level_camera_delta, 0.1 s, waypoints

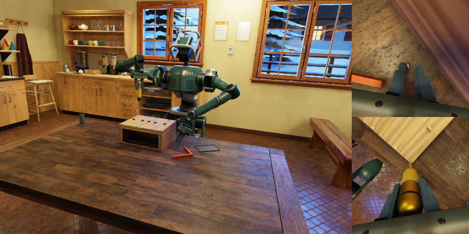R -259 253 1654, 0 100 0, -82 0 -58, 31. L 39 571 1426, -44 88 -17, -37 0 93, 18. Base. Camera 1369, 1 27 96, 100 -5 0

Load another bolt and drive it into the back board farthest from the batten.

R500499500500500499469 L491518495501498500499 B500500500
